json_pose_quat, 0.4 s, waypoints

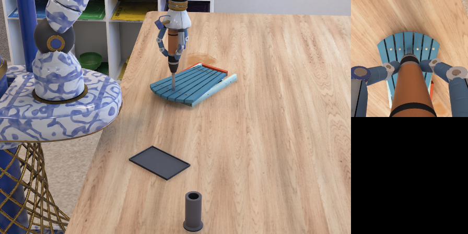R 372 273 168, -6 -5 -100, -43 90 -2, 29, tips 0 -24 145, 22 12 146, -15 10 143. Base. Camera 501 -1493 903, -6 87 -48, 100 7 0
{"arm": {"position": [0.372, 0.273, 0.168], "rotation": [0.035, 0.219, -0.975, 0.018], "gripper": 0.029, "thumb": [0.000, -0.024, 0.145], "index": [0.022, 0.012, 0.146], "middle": [-0.015, 0.010, 0.143]}, "base": [0.000, 0.000, 0.000]}

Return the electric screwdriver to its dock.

{"arm": {"position": [0.393, 0.263, 0.169], "rotation": [0.103, 0.221, -0.969, -0.032], "gripper": 0.014, "thumb": [-0.001, -0.006, 0.136], "index": [-0.004, -0.003, 0.130], "middle": [0.005, -0.002, 0.130]}}
